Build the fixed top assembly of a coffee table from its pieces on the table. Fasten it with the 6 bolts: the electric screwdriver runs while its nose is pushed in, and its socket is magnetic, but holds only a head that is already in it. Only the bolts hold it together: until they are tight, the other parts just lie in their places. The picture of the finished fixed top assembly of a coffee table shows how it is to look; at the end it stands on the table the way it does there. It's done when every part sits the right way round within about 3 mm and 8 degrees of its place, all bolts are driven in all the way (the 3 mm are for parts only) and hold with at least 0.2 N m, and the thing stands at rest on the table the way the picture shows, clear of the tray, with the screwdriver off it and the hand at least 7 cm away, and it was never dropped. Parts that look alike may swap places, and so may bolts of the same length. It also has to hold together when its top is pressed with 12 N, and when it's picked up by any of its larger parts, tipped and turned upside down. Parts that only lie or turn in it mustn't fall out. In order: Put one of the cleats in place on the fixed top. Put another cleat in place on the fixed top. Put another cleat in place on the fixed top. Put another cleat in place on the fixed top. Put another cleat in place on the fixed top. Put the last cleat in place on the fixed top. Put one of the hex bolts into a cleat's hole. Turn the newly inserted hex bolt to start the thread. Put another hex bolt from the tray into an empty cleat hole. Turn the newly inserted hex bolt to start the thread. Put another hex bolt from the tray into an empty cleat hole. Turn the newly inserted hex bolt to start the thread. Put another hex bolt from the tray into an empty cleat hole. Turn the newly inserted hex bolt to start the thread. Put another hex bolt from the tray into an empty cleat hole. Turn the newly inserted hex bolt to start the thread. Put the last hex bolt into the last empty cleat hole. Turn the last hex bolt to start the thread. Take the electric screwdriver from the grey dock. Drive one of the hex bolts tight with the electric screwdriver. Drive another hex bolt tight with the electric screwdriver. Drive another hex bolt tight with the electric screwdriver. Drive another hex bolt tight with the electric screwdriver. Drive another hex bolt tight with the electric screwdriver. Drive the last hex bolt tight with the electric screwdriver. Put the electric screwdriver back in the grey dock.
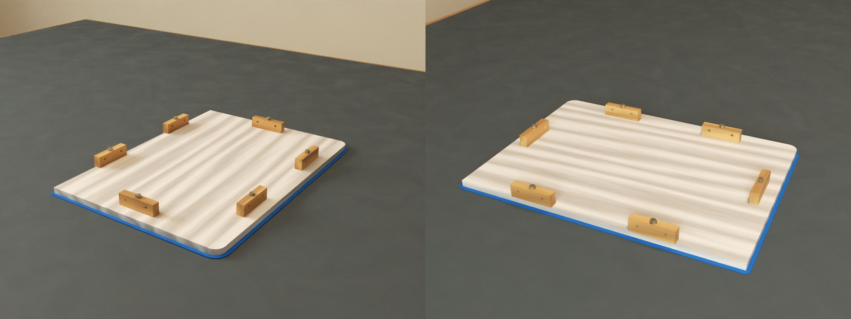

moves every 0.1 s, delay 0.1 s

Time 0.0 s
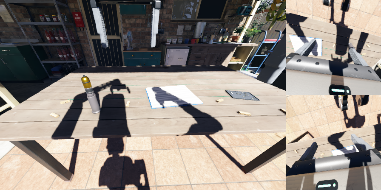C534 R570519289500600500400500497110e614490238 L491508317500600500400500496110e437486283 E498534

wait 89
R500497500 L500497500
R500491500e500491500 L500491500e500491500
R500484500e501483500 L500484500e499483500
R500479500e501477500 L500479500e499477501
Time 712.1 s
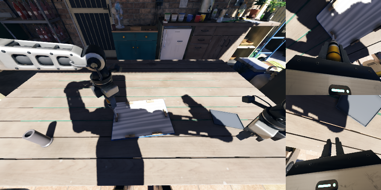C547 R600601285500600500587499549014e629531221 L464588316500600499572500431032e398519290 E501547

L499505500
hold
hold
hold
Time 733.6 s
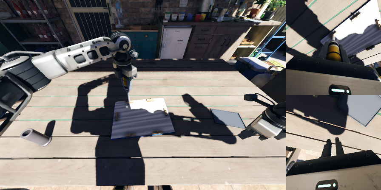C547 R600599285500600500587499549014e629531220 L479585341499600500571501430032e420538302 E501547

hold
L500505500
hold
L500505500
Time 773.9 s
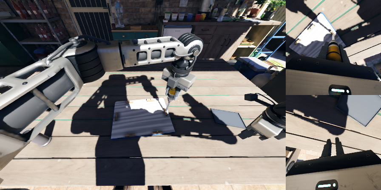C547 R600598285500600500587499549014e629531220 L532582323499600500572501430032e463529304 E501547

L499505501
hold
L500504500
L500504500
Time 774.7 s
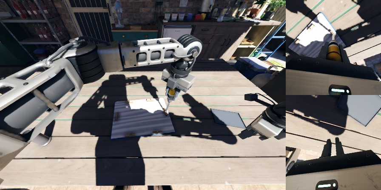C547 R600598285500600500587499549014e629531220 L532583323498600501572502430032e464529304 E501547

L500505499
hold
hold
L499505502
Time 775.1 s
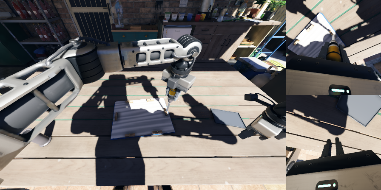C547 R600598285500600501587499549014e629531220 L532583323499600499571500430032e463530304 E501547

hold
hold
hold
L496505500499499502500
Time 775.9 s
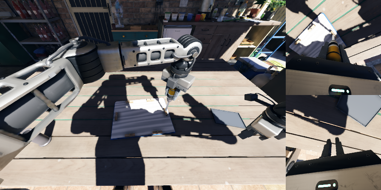C547 R600598285500600500587499549014e629531220 L532583324500600502572502431032e463529304 E501547

L499506498
hold
hold
hold
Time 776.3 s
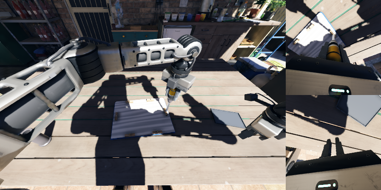C547 R600598285500600501587499549014e629531220 L532583323498600500572501431032e464530304 E501547

hold
L500505498
L497505499
hold
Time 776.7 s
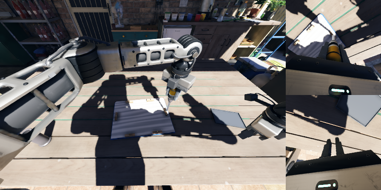C547 R600598285500600500587499549014e629531220 L533583323500600500572500430032e463530304 E501547

hold
hold
hold
hold
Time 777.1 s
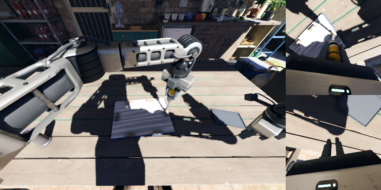C547 R600598285500600500587499549014e629531220 L533583323500600502572501431032e463530304 E501547

hold
hold
L500506501
hold
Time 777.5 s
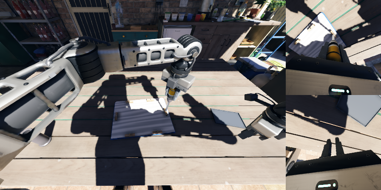C547 R600598285500600500587499549014e629531220 L532583323499600501572502431032e463530304 E501547

L500505498
hold
hold
hold
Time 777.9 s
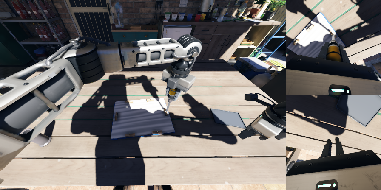C547 R600598285500600501587499549014e629531220 L532583323499600499572500431032e464530304 E501547

hold
hold
hold
hold
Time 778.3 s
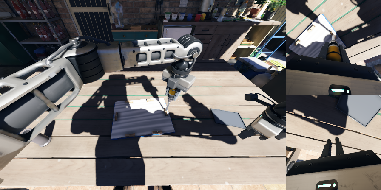C547 R600598285500600500587499549014e629531220 L533583323500600501572501430032e463530304 E501547

L497506501
hold
hold
L501505500
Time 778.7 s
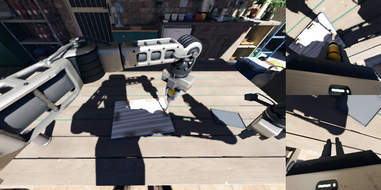C547 R600598285500600500587499549014e629531220 L532583324498600502572502431032e463529304 E501547

hold
hold
hold
hold
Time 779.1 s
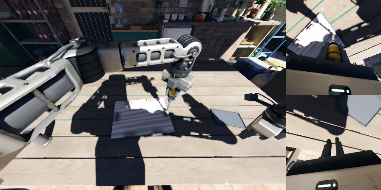C547 R600598285500600500587499549014e629531220 L532583323499600500572500431032e464530304 E501547

hold
hold
L497506499
hold
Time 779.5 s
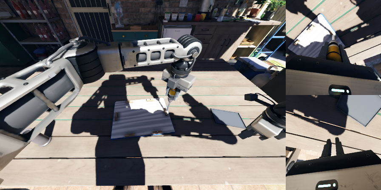C547 R600598285500600501587499549014e629531220 L533583323500600499572499430032e463530304 E501547

hold
hold
hold
hold
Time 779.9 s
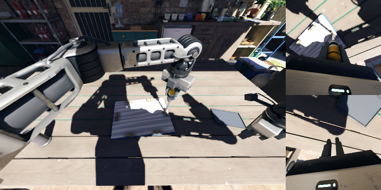C547 R600598285500600500587499549014e629531220 L533583323501600501572500430032e463530304 E501547

Le502488499
Re500499500
Le499497500
hold
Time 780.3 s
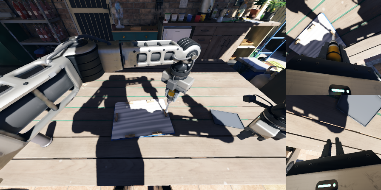C547 R600599285500600500587499549014e629531220 L533583323500600501572501431032e463527304 E501547

hold
hold
L500506504
L501506503
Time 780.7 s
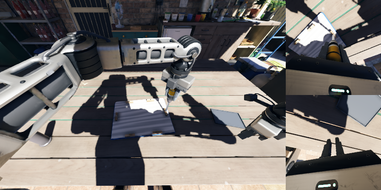C547 R600599285500600501587499549014e629531220 L532583324499600501572502431032e464527304 E501547

L499506501
hold
L496506502
L497506500
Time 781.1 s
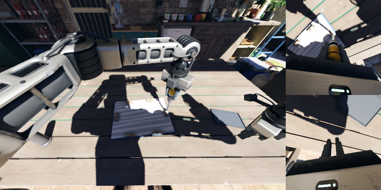C547 R600599285500600500587499549014e629531220 L533583324501600500572499430032e463527304 E501547

hold
L497505501
hold
L500505501
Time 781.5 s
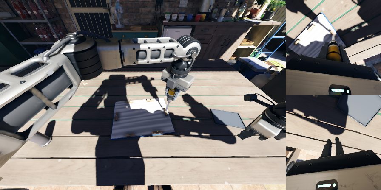C547 R600599285500600500587499549014e629531220 L532584323499600500572500431032e463527304 E501547

hold
L500505501
hold
L500504502
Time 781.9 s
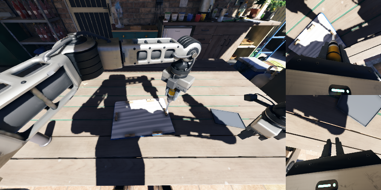C547 R600599285500600500587499549014e629531220 L532584324499600500572501431032e464527304 E501547

L500504502
L500505502
hold
L499504501
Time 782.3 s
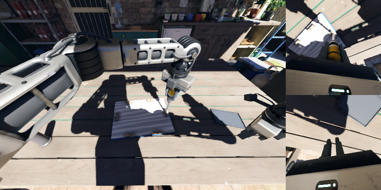C547 R600599285500600500587499549014e629531220 L532584324499600499572500431032e464527304 E501547

L499504501
hold
L500505502
hold
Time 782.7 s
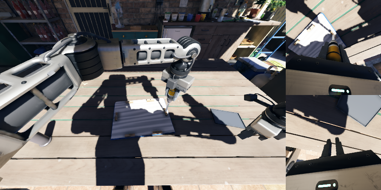C547 R600599285500600500587499549014e629531220 L532584324499600499572500431032e464527304 E501547

hold
hold
hold
hold
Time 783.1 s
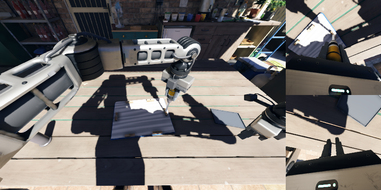C547 R600599285500600500587499549014e629531220 L532584324499600499572500431032e464527304 E501547

L499505501
hold
hold
hold
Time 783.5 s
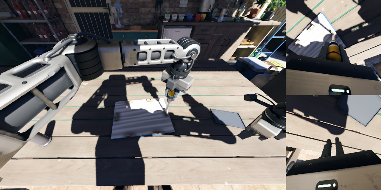C547 R600599285500600500587499549014e629531220 L532585324499600500572500431032e464527304 E501547

hold
hold
hold
hold
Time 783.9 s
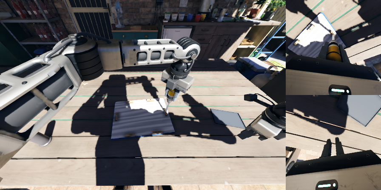C547 R600599285500600500587499549014e629531220 L532585324499600500572500431032e464527304 E501547

hold
hold
hold
hold
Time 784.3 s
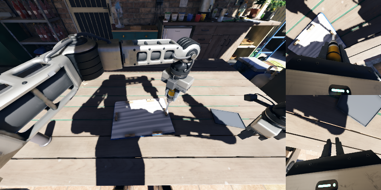C547 R600599285500600500587499549014e629531220 L532585324499600500572500431032e464527304 E501547

hold
L500505502
hold
hold
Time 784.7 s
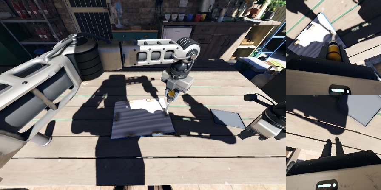C547 R600599285500600500587499549014e629531220 L532585324499600499572500431032e464528304 E501547

hold
hold
L499505501
hold
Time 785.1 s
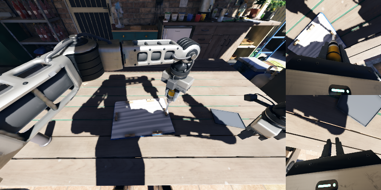C547 R600599285500600500587499549014e629531220 L532585324499600499572500431032e464528304 E501547

hold
L500505502
hold
hold
